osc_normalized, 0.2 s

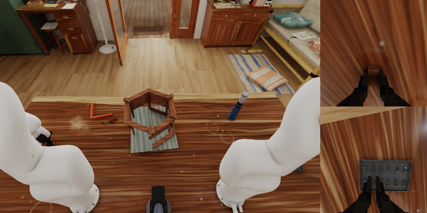R 246 -697 65, -4 -19 -98, -98 18 1, 8. L 315 593 25, 0 0 -100, 92 -38 0, 21. Camera -83 -3 804, 64 -2 -77, -4 -100 0

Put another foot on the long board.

[0.000, 0.000, 0.000, 0.000, 0.000, 0.000, 0.80, 0.002, 0.001, 0.002, 0.000, 0.000, 0.000, 1.00]
